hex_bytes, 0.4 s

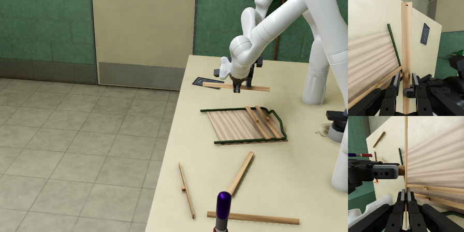R 334 704 1585, -8 71 -70, 8 71 70, 3. L 278 692 1550, 9 71 70, 9 -70 70, 26. Camera 884, 1 48 88, 100 -3 0

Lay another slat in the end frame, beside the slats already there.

800800800800800800FFF7EF80A8607E77FE7FFB24
